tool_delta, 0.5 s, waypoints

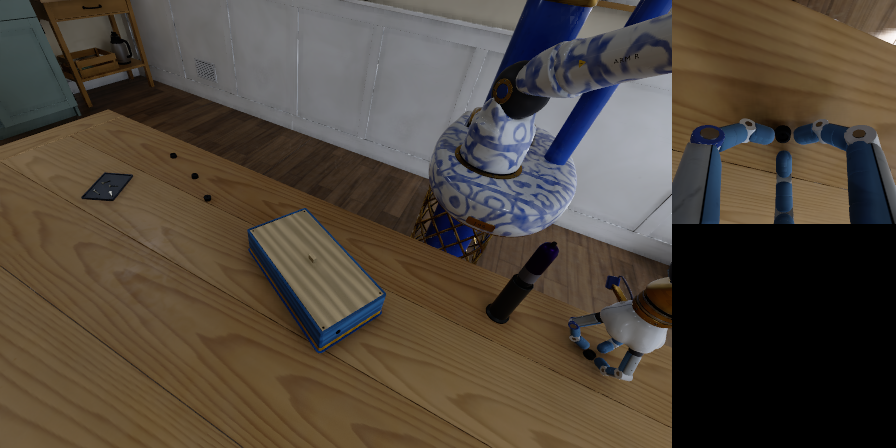R 563 565 285, 0 100 0, 76 0 -65, 25, tips 0 -20 133, 18 10 133, -18 10 133. Base. Camera 577, 6 68 73, 100 -9 0

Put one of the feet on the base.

R499499512500500500501t500500500i500500500m500500500
